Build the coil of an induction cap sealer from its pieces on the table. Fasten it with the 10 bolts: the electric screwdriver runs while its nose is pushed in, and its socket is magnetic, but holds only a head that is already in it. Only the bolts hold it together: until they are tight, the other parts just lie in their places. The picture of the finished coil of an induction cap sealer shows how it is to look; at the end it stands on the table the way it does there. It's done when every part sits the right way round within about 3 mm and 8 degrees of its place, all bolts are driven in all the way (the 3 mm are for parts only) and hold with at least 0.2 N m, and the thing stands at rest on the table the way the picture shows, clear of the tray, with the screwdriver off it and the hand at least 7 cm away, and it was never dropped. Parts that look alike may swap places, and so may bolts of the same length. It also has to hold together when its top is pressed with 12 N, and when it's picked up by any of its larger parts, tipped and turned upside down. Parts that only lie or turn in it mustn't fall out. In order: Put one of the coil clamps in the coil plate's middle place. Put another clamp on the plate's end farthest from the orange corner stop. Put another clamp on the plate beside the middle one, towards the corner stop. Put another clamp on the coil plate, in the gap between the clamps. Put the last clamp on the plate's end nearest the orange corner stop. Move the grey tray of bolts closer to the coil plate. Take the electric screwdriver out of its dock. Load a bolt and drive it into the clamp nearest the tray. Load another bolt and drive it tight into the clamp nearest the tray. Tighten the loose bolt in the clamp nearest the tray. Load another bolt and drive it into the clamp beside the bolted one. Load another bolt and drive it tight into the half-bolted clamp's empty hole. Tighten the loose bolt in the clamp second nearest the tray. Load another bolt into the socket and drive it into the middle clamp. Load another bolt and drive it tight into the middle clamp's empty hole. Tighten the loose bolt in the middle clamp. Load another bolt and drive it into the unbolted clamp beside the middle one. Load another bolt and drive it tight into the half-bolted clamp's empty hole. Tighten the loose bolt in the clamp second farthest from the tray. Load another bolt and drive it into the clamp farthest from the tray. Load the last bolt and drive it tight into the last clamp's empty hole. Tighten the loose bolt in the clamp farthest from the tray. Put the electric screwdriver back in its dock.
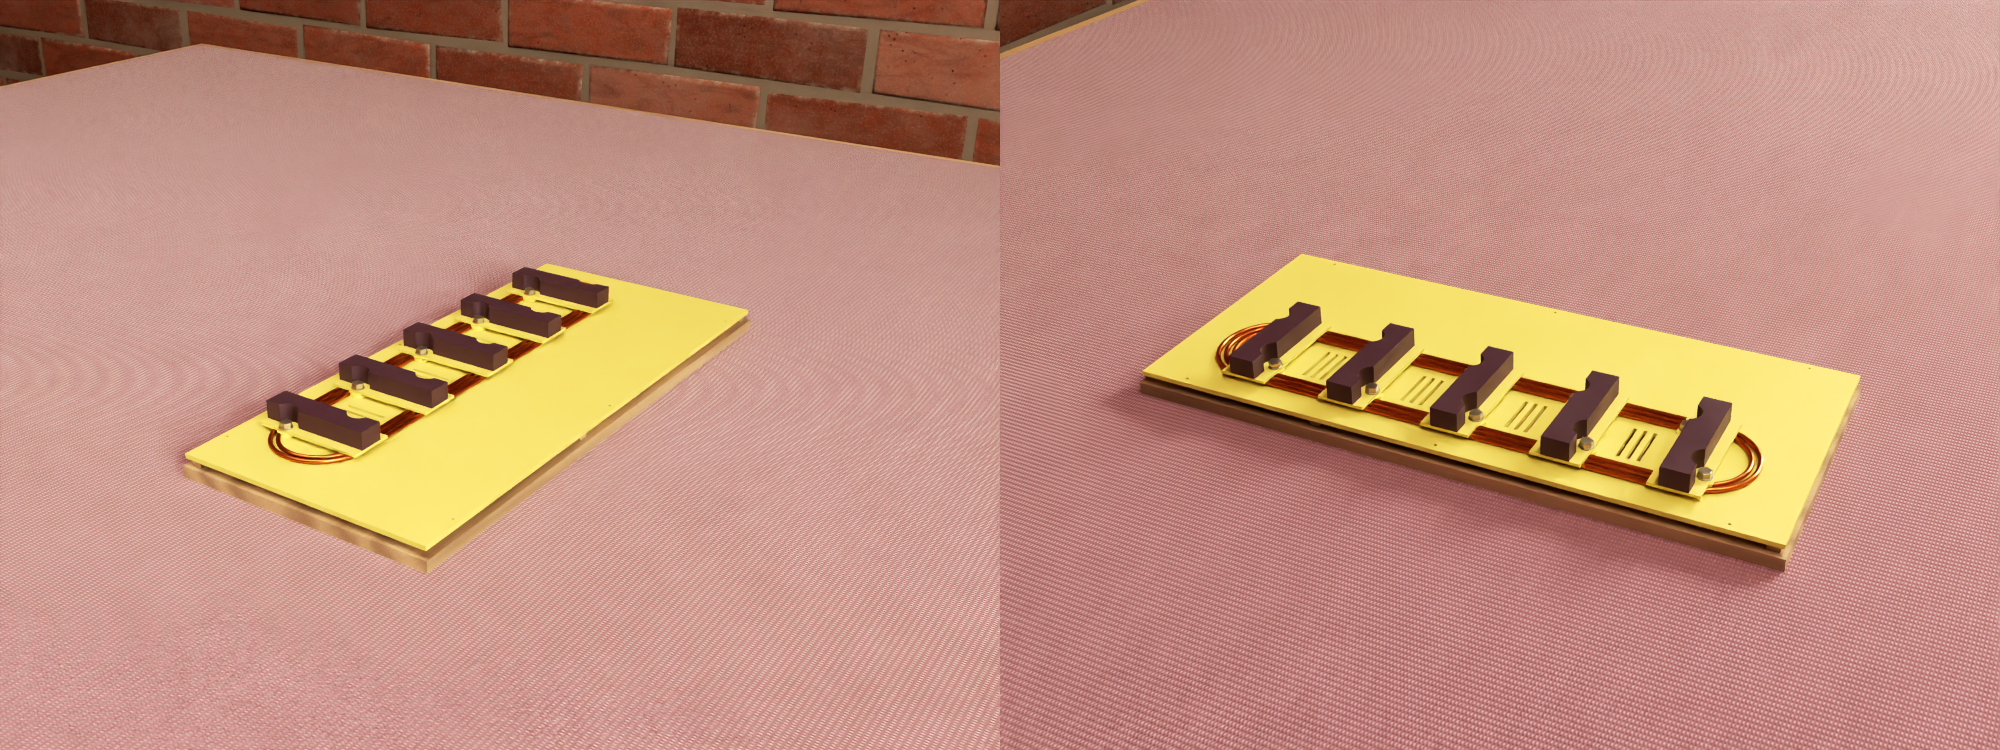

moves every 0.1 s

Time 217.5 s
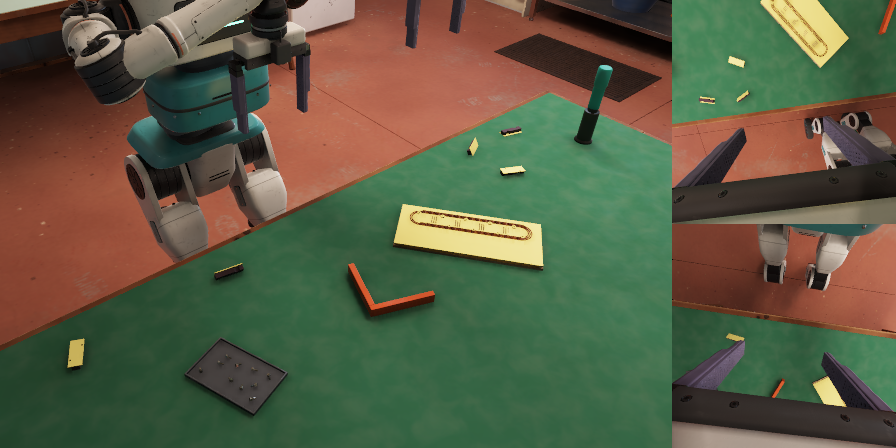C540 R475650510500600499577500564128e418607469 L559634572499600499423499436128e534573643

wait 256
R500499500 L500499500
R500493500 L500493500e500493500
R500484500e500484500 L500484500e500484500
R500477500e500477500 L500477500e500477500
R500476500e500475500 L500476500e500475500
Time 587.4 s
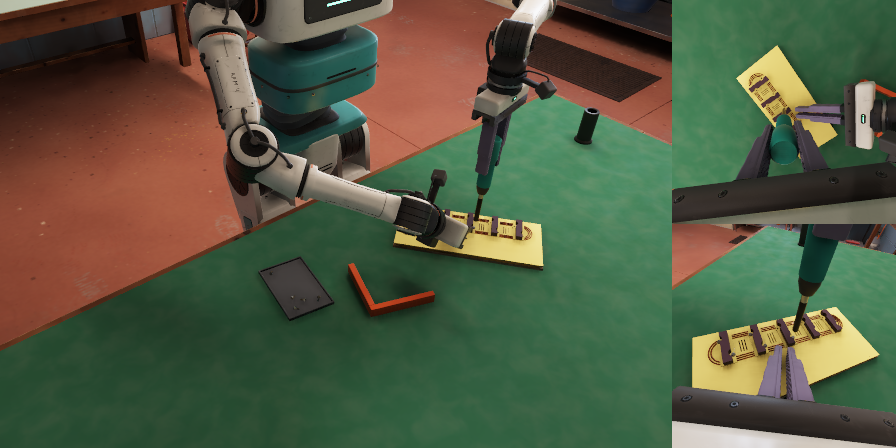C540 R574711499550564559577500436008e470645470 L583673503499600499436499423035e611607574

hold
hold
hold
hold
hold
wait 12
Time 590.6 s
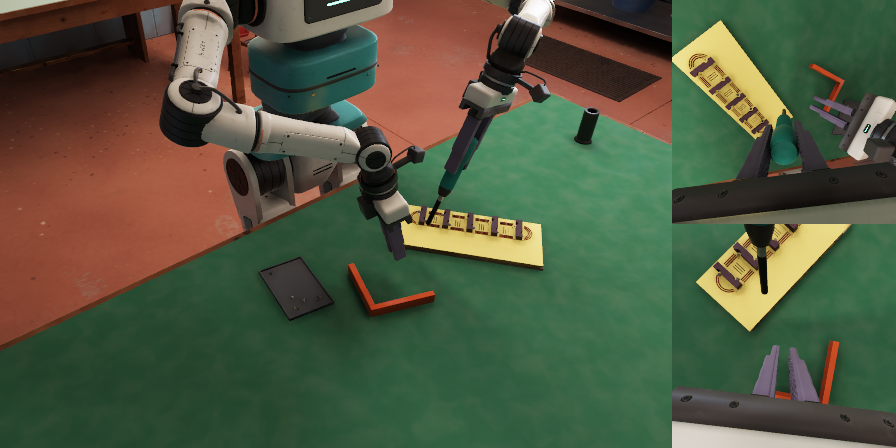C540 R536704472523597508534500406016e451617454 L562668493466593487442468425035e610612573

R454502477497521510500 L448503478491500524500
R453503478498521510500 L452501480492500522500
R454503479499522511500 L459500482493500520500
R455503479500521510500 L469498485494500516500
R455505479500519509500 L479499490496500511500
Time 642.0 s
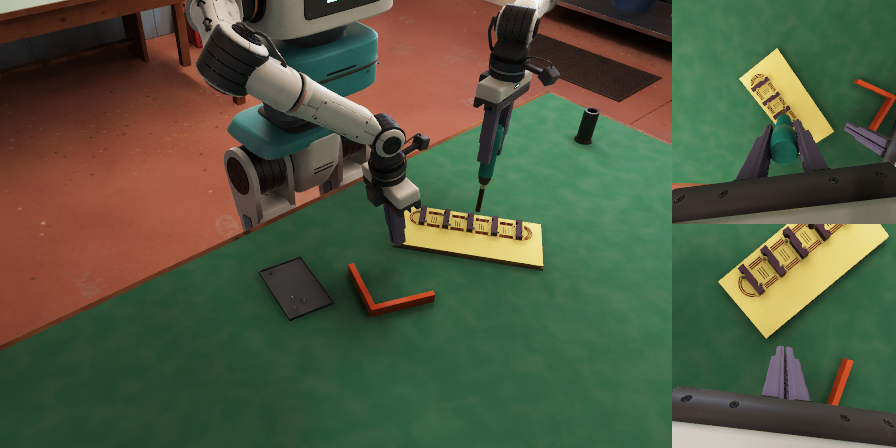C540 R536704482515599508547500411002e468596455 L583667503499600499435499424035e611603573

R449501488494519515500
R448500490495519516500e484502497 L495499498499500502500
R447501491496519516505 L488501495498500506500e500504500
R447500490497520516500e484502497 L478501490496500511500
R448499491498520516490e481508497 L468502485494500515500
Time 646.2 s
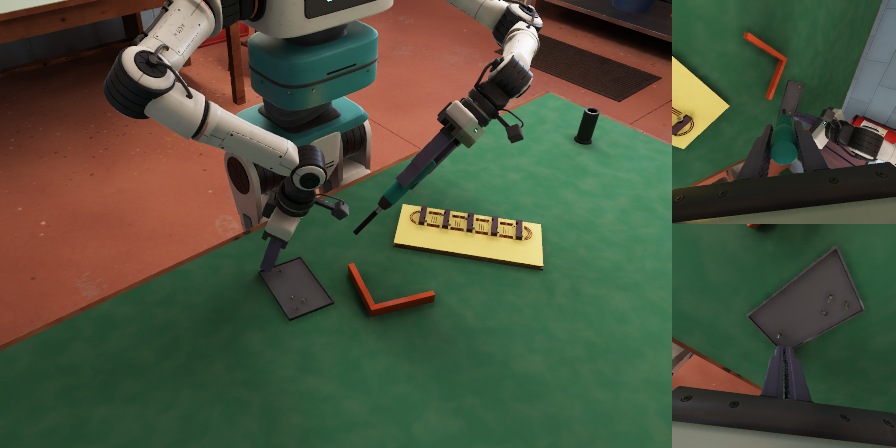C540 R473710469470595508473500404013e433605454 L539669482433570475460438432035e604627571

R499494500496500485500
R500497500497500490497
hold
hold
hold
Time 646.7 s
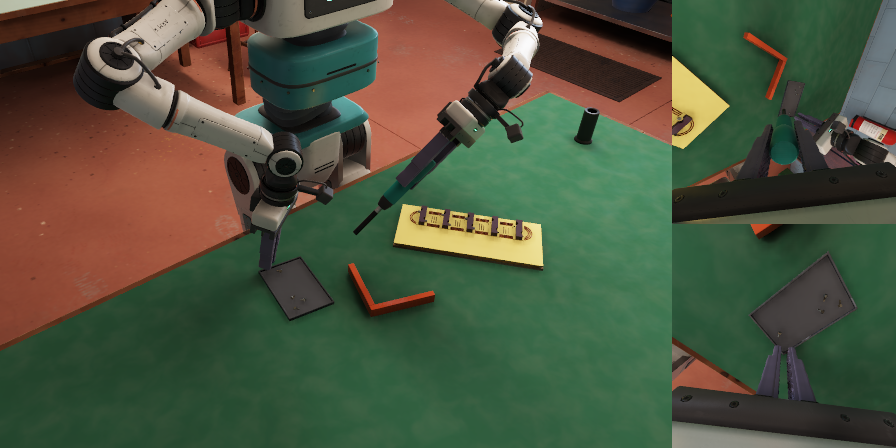C540 R473709469482598504473500404011e421603458 L539669482433570475460438432035e604627571

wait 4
R500500500500500500503
hold
hold
R500500500500500500497
hold
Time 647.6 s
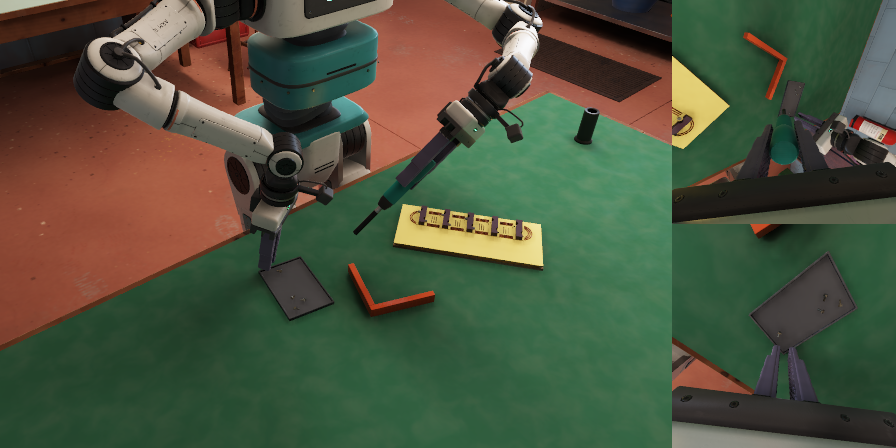C540 R473709469482598505473500404014e421603458 L539669482433570475460438432035e604627571

hold
hold
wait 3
R500500501500501499500
R501500502499502497500
R503501504498504494500 L499499500
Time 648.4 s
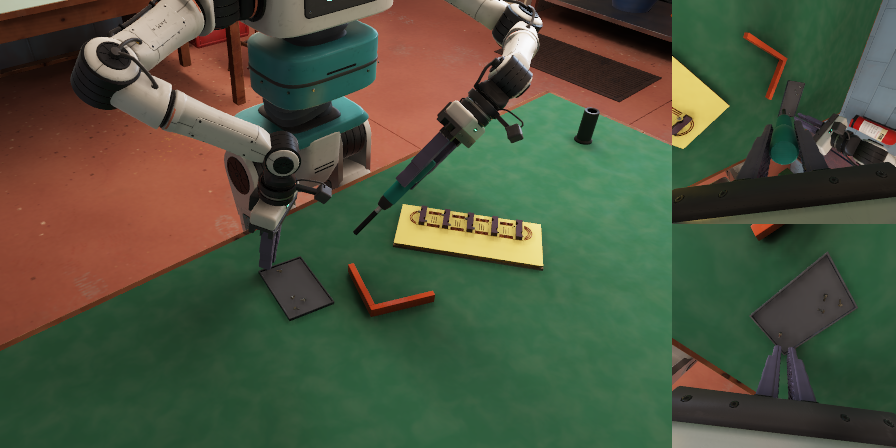C540 R473709470485599504471500404011e420603458 L539669482433570475460438432035e604627571

R505502505498505492500
R505503505497505492500 L500499501
R504503504497505492500
R503502503498504494500
R502501502499502497500
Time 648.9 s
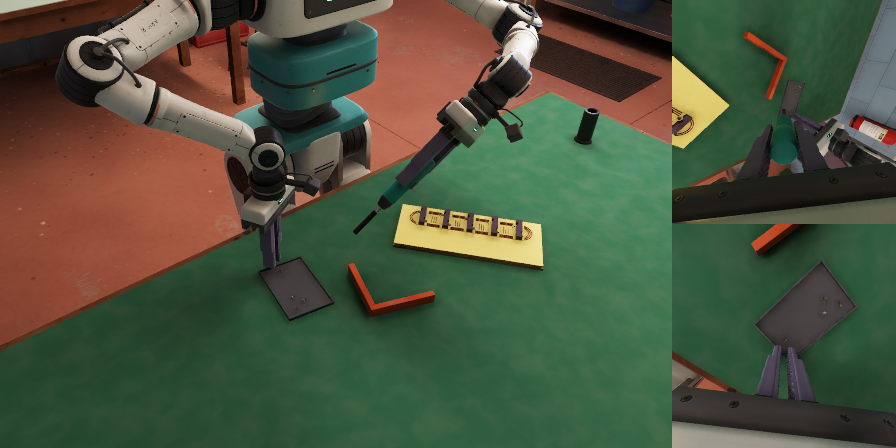C540 R476710472498600500463500407011e413604462 L539669482433570475460438432035e604627571

hold
R500500500
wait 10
R501500500
R503500500
R505502499
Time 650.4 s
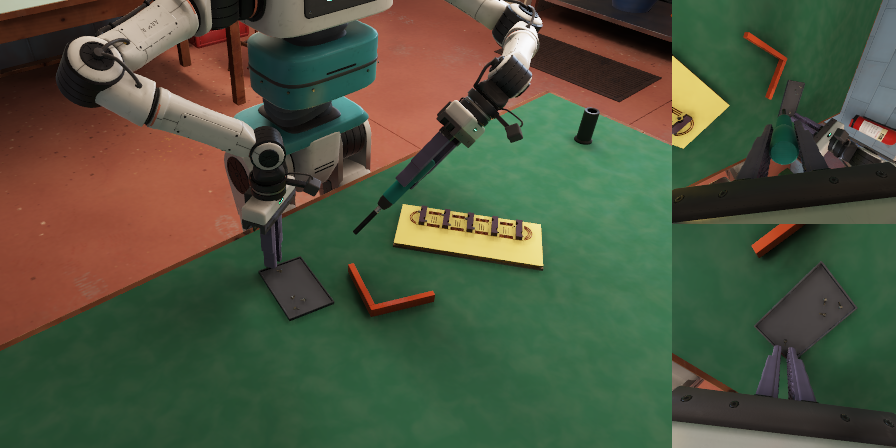C540 R476710472498600500463500407011e413604461 L539669482433570475460438432035e604627571

R507503497
R508504496
R509504496500500499500
R508505497
R506506498
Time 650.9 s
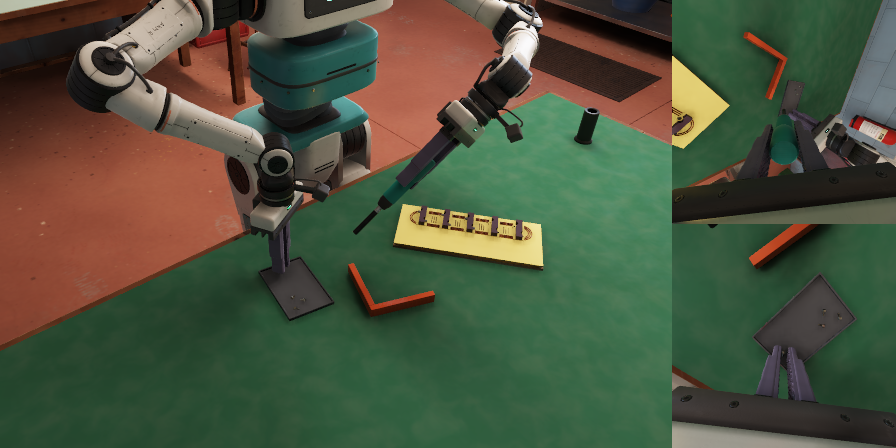C540 R480713470499600500463500407011e418605459 L539669482433570475460439432035e604627571

R503506499
R501505499
R500503500
R500502500
hold
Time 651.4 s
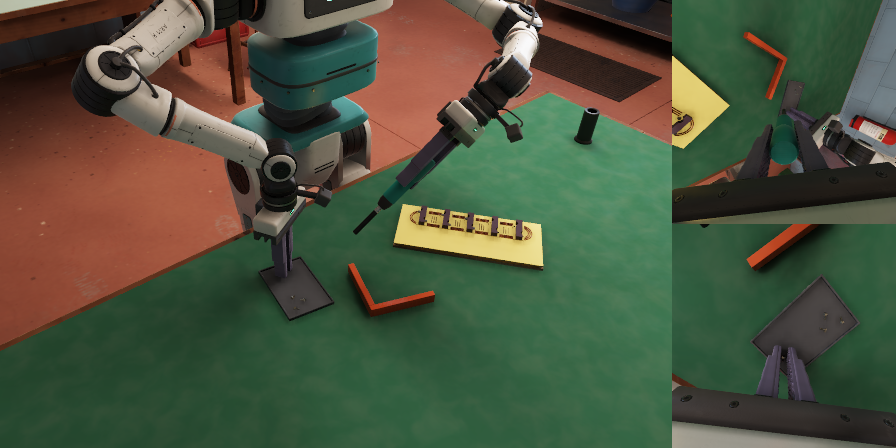C540 R481715470499600500463500407011e419606459 L539669482433570475460438432035e604627571

hold
R500500500500500500497
R500500500500500500507
hold
hold
R500500500500500500497
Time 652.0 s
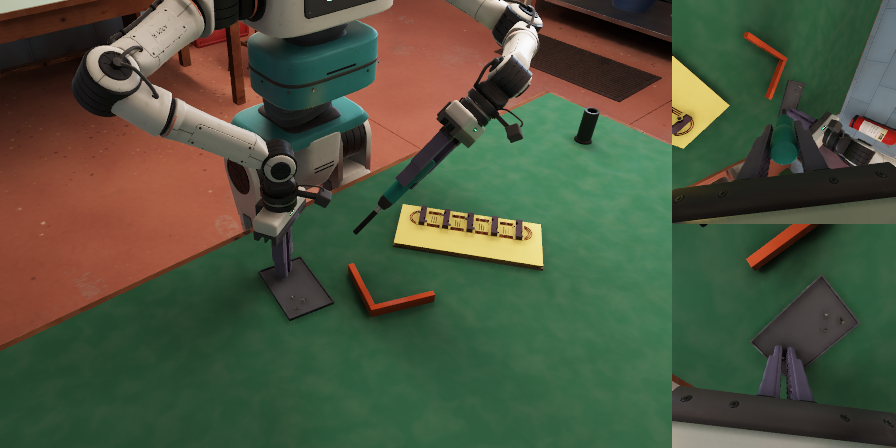C540 R481715470499600500463500407008e419607459 L539669482433570475460438432035e604627571

R500500500500500500497
hold
hold
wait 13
R500499500
R500497500500499500500
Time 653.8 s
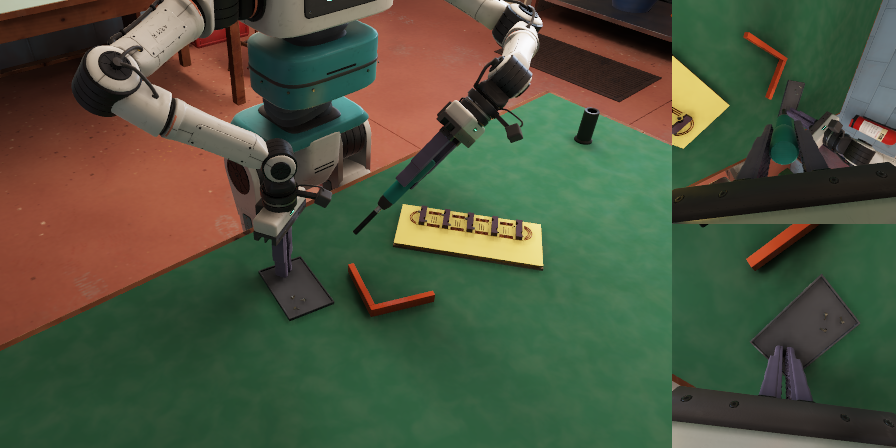C540 R481715470499600500463500407006e419607459 L539669482433570475460438432035e604627571

R500495500500494500500
R500495500500489500500
R501496500500482500500
R502498500500476500500
R503500499500475500500e502503499
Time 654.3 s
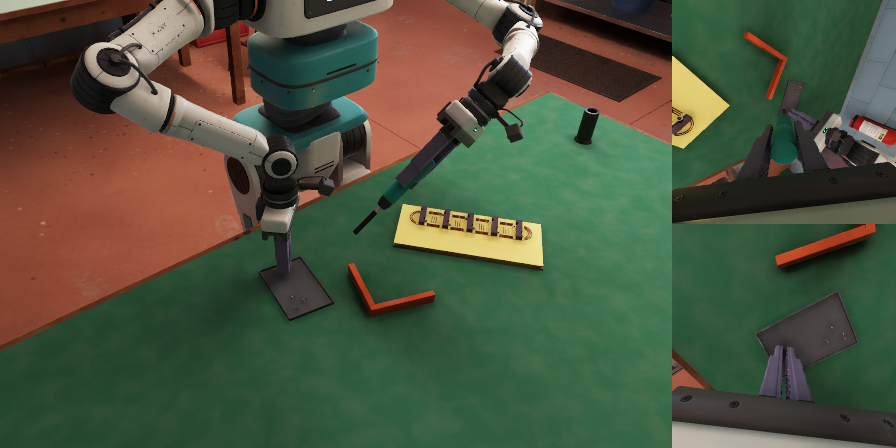C540 R482713469499600500494500400006e419605459 L539669482433570475460438432035e604627571

R503502499500478500500
R501504500500484500500 L500499500500500501500
R501504499500491500500
R500504499
R500503500500499500500
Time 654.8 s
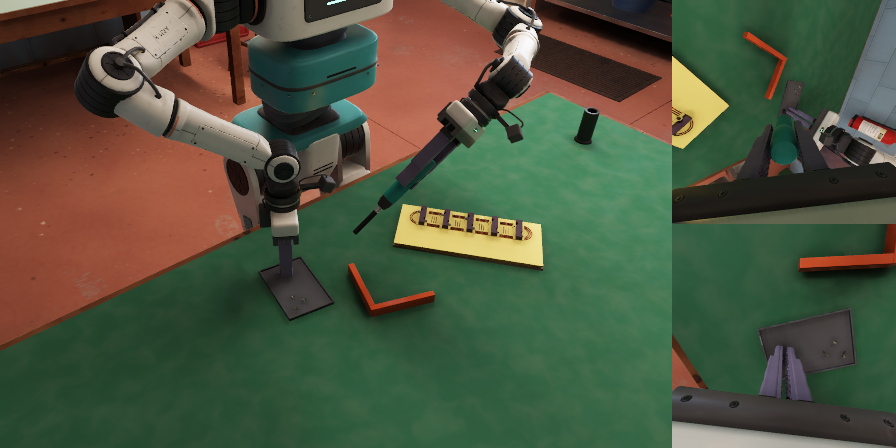C540 R483715469499600500514500401006e420607458 L539669482433570475461438432035e604628571

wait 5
R500501500 L500500500
R500501500500500500507
R500501500
hold
hold
hold
hold
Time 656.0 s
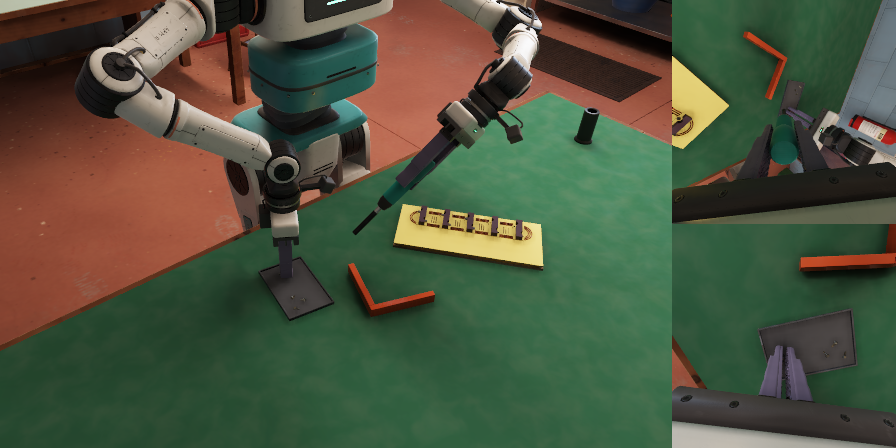C540 R483715469499600500515500401006e421607458 L539669482433570475461438432035e604628571

hold
hold
hold
R500499500
R499497500
R495495499
